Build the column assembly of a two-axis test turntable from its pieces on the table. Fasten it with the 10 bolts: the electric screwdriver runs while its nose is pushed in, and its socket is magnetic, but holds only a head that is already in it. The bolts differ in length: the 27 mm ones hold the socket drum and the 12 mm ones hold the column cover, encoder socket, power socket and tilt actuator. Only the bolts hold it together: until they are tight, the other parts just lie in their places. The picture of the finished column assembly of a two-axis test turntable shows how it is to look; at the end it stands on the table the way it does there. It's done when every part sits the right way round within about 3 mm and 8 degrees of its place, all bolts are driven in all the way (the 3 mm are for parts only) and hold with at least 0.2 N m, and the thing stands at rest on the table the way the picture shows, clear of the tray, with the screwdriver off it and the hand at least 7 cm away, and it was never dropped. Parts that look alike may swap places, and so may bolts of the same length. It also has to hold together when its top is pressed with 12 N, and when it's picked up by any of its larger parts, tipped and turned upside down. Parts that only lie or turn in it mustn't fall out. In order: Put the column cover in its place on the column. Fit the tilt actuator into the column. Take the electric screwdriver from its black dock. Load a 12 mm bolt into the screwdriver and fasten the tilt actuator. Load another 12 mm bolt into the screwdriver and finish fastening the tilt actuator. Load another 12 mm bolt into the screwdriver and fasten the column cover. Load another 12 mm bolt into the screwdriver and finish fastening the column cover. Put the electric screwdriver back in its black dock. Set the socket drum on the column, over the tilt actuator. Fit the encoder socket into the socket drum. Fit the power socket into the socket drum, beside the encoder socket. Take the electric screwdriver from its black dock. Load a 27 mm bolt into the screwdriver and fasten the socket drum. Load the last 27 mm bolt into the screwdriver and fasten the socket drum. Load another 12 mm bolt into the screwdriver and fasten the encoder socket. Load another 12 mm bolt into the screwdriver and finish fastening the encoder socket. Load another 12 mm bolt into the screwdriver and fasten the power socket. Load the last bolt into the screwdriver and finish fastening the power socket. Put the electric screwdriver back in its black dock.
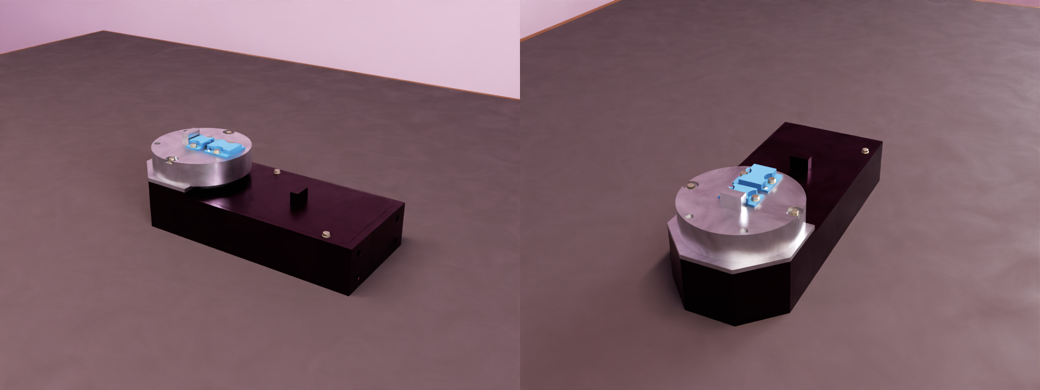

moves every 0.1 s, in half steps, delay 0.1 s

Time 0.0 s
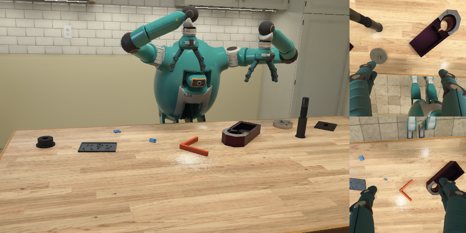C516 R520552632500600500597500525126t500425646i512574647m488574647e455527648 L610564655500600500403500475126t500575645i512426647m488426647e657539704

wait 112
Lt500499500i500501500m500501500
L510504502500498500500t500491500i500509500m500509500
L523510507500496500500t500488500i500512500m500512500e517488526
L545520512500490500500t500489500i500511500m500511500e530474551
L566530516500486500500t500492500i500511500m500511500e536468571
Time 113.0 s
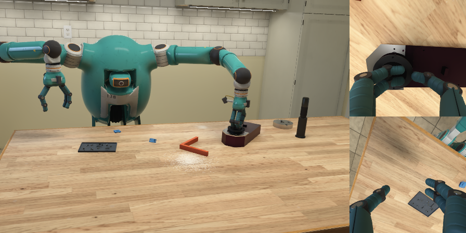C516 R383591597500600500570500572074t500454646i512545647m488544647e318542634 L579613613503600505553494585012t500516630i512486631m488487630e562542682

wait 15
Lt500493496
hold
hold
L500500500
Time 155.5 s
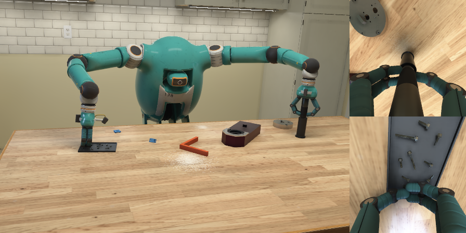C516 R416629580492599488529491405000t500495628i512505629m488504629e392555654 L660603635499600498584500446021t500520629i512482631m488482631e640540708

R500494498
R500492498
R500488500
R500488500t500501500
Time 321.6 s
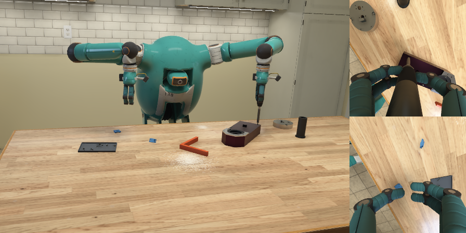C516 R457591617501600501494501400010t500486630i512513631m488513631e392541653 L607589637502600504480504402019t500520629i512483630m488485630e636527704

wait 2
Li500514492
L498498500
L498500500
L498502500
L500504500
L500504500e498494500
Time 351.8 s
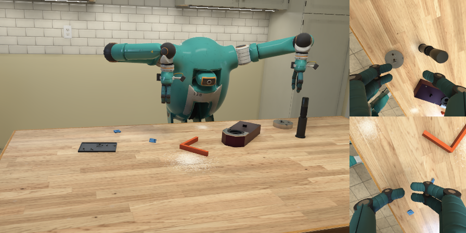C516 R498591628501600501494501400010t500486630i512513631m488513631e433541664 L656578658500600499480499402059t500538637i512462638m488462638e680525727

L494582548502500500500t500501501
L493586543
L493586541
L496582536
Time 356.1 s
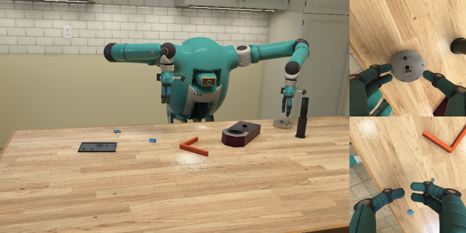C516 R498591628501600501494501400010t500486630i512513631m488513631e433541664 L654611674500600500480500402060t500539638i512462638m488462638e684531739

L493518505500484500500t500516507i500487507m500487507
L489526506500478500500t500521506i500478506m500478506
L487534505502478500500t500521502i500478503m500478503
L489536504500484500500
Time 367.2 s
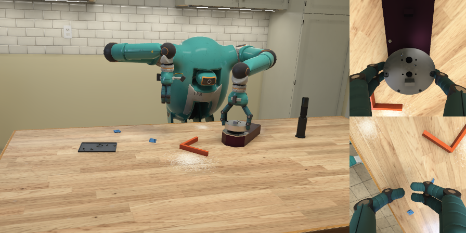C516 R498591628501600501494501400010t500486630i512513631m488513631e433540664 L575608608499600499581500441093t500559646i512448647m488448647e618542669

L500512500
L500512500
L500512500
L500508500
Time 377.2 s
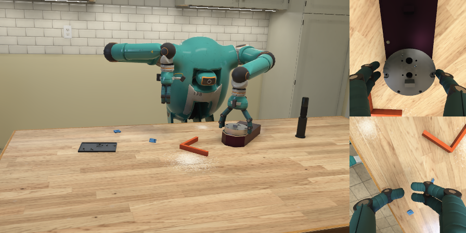C516 R497592627501600501494501400014t500483630i512515631m488515631e433541664 L575611608500600501581501441116t500567645i512434647m488434647e617544668

R478536450t500484507i500518508m500517507 L503454503
R474544439t500490506m500510506 L517450514500504500500
R473548435i500504502m500504502 L535456528500506500500
R473548435 L554468544500508502500
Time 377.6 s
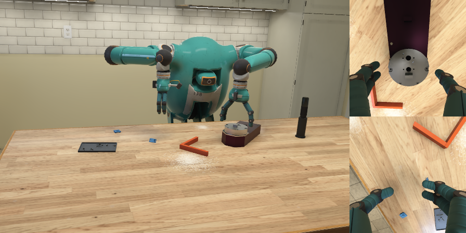C516 R493599617501600501494501400057t500462636i512537638m488536638e434544662 L577602609500600501580500440116t500567645i512434647m488434647e620539669

R475548437498500502500 L568482555500510500500
R478548450 L577490561502510500500
R483544464 L578494564502512500500
R488534479 L578494564502512500500
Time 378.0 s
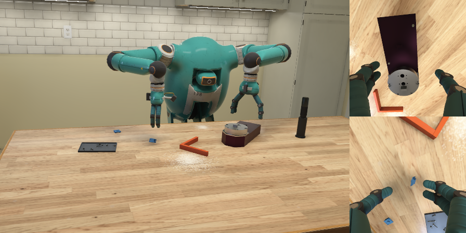C516 R487610604500600501494501400060t500461638i512538639m488538639e437551659 L591597621500600500576500435116t500567645i512434647m488434647e640534676

R495526493 L578492564502512500500
R500514500 L580492564500512500500e576484565
L578490564500512500500
R500500500 L578490564502512500500
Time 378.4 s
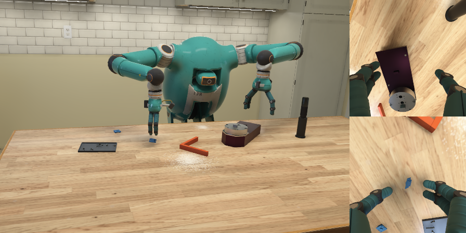C516 R486616601500600501494501400060t500461638i512538639m488538639e438553658 L608596635500600500569500428116t500567645i512434647m488434647e659532690

L576494563502510500500
L577492561500510500500
L578492564502512498500
L572490563502512498500
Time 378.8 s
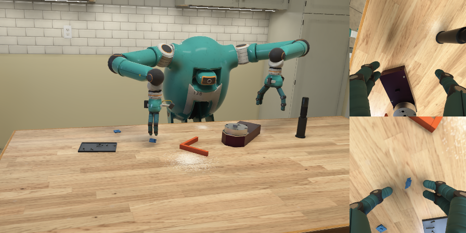C516 R486616601500600500494500400060t500461638i512538639m488538639e438553658 L626594649499600499563500422116t500567645i512434647m488434647e673530707

L571490560500510500500
L555492547500508500500
L538496533502506500500
L519498516
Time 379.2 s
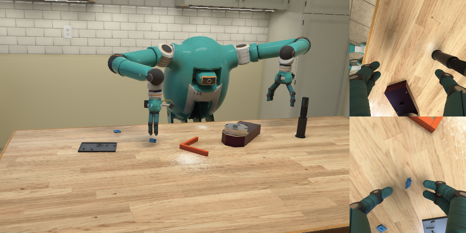C516 R486616601500600500494500400060t500461638i512538639m488538639e438553658 L641592662500600499557500418116t500567645i512434647m488434647e680528725

L507500504
hold
hold
hold
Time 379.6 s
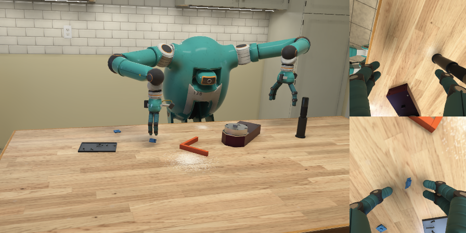C516 R486616601500600500494500400060t500461638i512538639m488538639e438553658 L643592664499600500556501417116t500567645i512434647m488434647e681528728

hold
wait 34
R502502500500504500500t500505496i500492492m500493492
R503506503500516500500t500510494i500496498m500496498
R507512508500526500500t500508497i500496500m500495500
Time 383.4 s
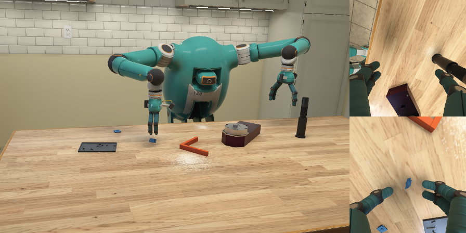C516 R486616601500600500491500400053t500464636i512533635m488534635e438553658 L643591664499600500556501417116t500567645i512434647m488434647e681528728

R510520510500532500500t500512495i500493500m500492500
R509528508500530500500t500515494i500487497m500487497
R505532505500518500500t500512495
R502528500500508500500t500509496i500487492m500487492
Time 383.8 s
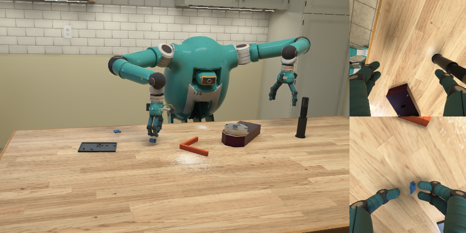C516 R488621603500600500470500405028t500480629i512525634m488524634e438555658 L643591664499600500556501417116t500567645i512434647m488434647e681528728

R500520500t500492501i500502497m500503497
R500510500t500490502i500506499
R500504500
Rt500496501
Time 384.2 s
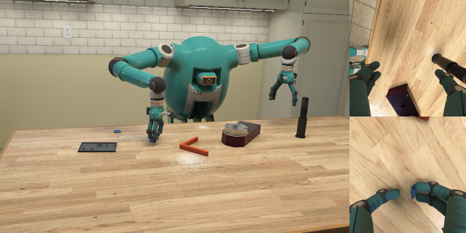C516 R488625603500600500468500405031t500475629i512523630m488523630e439557658 L643591664499600500556501417116t500567645i512434647m488434647e681528728

hold
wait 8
R500504500
R500508502
R500508502
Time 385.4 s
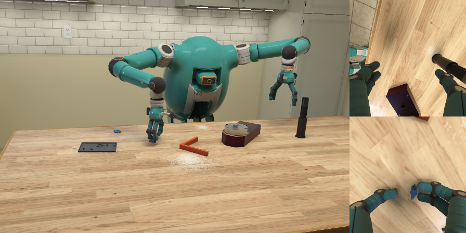C516 R488625603500600500468500405035t500473629i512526631m488525630e439557658 L643591664499600500556500417116t500567645i512434647m488434647e681528728

R501506504
R502502509
R504500511
R504500509
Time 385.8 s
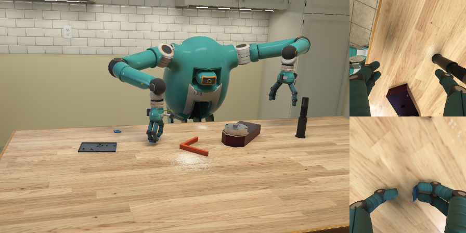C516 R488626604500600500468500405035t500473629i512526631m488525630e438558659 L643592664499600500556501417116t500567645i512434647m488434647e681528728

R502500509
R502500509
R502500509
R501498504
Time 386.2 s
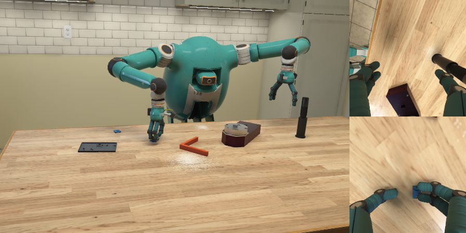C516 R489626606500600500468500405035t500473629i512526631m488525630e438558659 L643591664499600500556501417116t500567645i512434647m488434647e681528728

R502494502
R502484500
R500476500
R500472500
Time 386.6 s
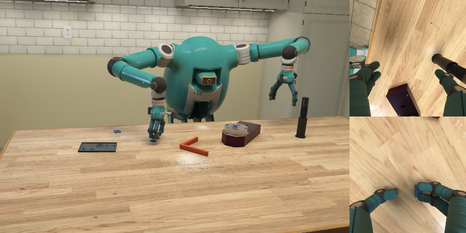C516 R489625607500600500468500405035t500473629i512526631m488525630e437557660 L643592664499600500556501417116t500567645i512434647m488434647e681528728

R500476502
R500486500
hold
hold
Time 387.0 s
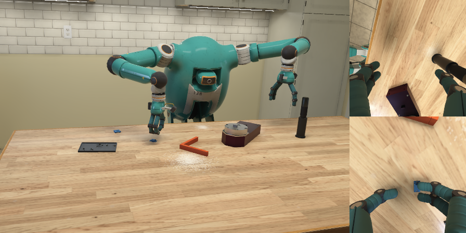C516 R489620607500600500468500405035t500473629i512526631m488525630e437555660 L643591664499600500556500417116t500567645i512434647m488434647e681528728

hold
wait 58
R500496500500498500500
R500490500500496500500
R498482500500484500500t500506500i500495500m500495500
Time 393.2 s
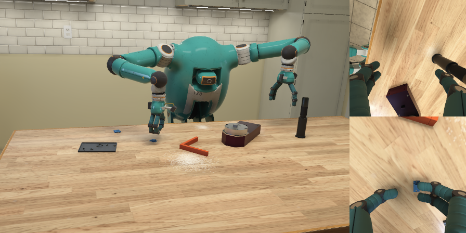C516 R489619607500600500469500405035t500473629i512526631m488525630e437555660 L643591664499600500556501417116t500567645i512434647m488434647e681528728

R496480499500464500500
R495484497500442500500i500495500
R495492497500420500500t500503500i500496500m500496500e498488500
R495498497500406500500
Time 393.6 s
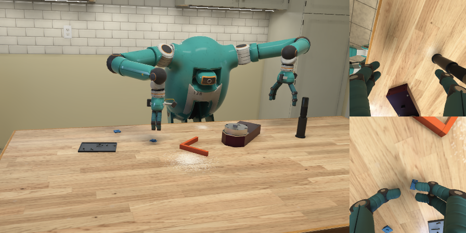C516 R488616606500600500503500400025t500479629i512521631m488521630e436553660 L643591664499600500556500417116t500567645i512434647m488434647e681528728

R493500494500402500500t500498500i500499500m500499500
R491500494500400500500t500503498i500496499m500496499 L500498500
R491506494500398500500t500507496i500493497m500493497
R493508494500398500500t500508496i500493497m500493497
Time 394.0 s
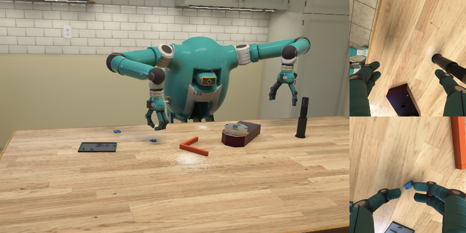C516 R487616605500600500571500429020t500480629i512518630m488518630e436552660 L643591664500600500556500417116t500567645i512434647m488434647e681528728

R493510496500400500500t500499502i500502501m500502501
R493512496500410500500e500498500
R495518497500432500500
R499524496500454500500t500498501
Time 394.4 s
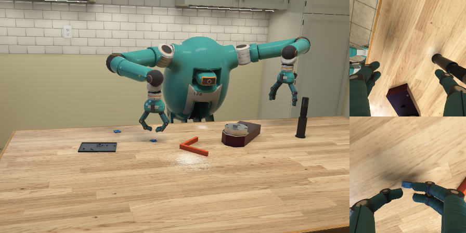C516 R485618604500600500600500491018t500482629i512517630m488517630e436553660 L643591664499600500556500417116t500567645i512434647m488434647e681528728

R500532498500476502500
R500530500
R500522500
R500514500
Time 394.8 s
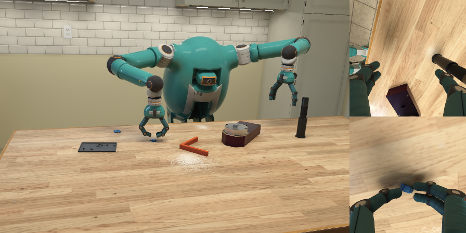C516 R485625604500600500600500507020t500481630i512518630m488518630e437555660 L643591664499600500556501417116t500567645i512434647m488434647e681528728

hold
hold
hold
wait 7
R500506500
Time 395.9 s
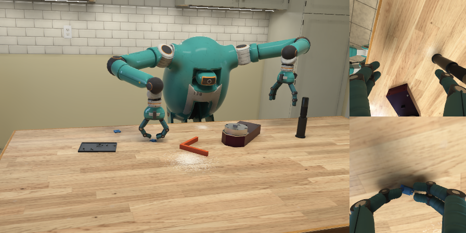C516 R485626604500600500600500507020t500481630i512518630m488518630e437556660 L643591664499600500556501417116t500567645i512434647m488434647e681528728

R498516500
R498518502
hold
R502502500
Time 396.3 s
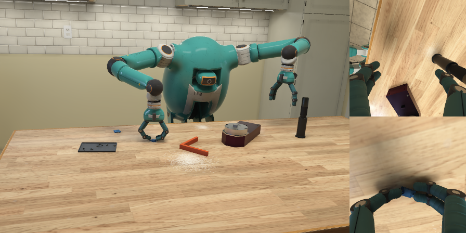C516 R485628604500600500600500507020t500481630i512518630m488518630e437557660 L643591664499600500556501417116t500567645i512434647m488434647e681528728

hold
hold
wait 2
Rt500506500i500495500m500495500
hold
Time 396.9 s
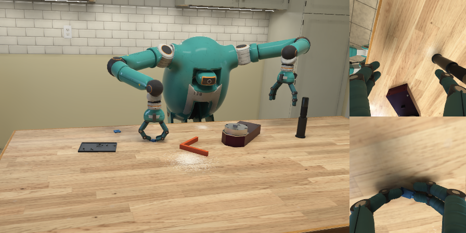C516 R485628604500600500600500507020t500481630i512518631m488518630e437557660 L643591664499600500556501417116t500567645i512434647m488434647e681528728

Ri500495500
Rt500504500i500495500m500495500
Ri500495500m500495500
Rt500498500i500495500
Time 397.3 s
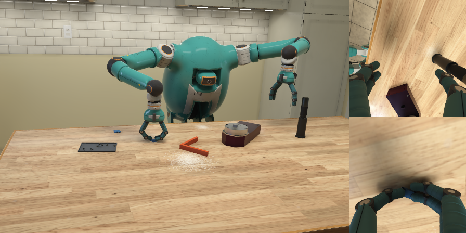C516 R485628604500600500600500507008t500487630i512512631m488512630e437557660 L643591664499600500556500417116t500567645i512434647m488434647e681528728

Ri500495500m500500499
Ri500495500m500501499
Rt500502499i500500499m500499499
Rt500505498i500500498m500497499
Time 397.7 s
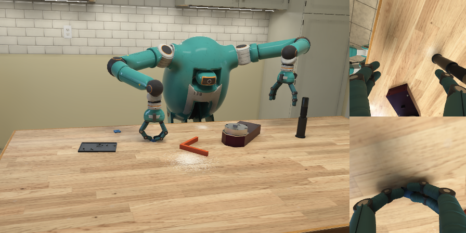C516 R485628604500600500600500507007t500485630i512506631m488512630e437557660 L643591664499600500556501417116t500567645i512434647m488434647e681528728

Ri500500499m500496499
hold
hold
hold
hold
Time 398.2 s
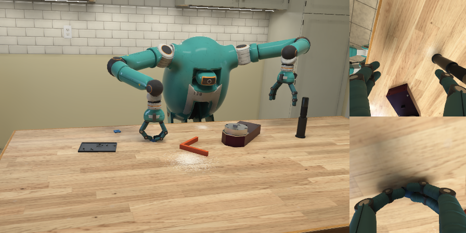C516 R485628604500600500600500507005t500487629i512506629m488512631e437557660 L643591664499600500556501417116t500567645i512434647m488434647e681528728

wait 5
Rm500495498
hold
hold
R500500500
hold
R498498500
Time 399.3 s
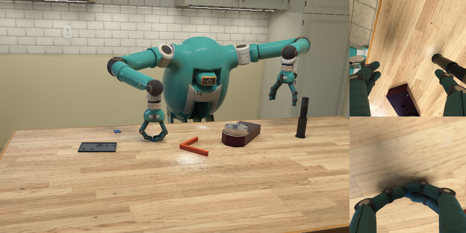C516 R485628604500600500600500507005t500487629i512506629m488512631e437557660 L643591664499600500556501417116t500567645i512434647m488434647e681528728

R498496500
R500494498
R502486498
R502474500
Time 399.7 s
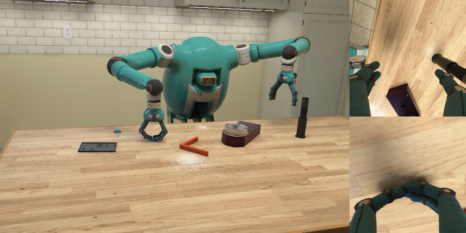C516 R485628604500600500600500507005t500487629i512506629m488512631e437557660 L643591664499600500556501417116t500567645i512434647m488434647e681528728

R506460501
R520450502
R540448503500502500500
R569454504500504500500t500503499
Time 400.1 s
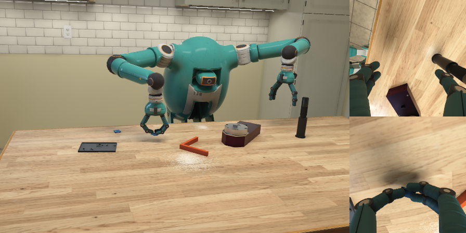C516 R487619604500600500600500507005t500487629i512506629m488512631e437554659 L643591664500600500556500417116t500567645i512434647m488434647e681528728

R587464506500506500500e544498465
R595472506500508500500 Le498494502
R597472504500508500500
R597472504500506500500
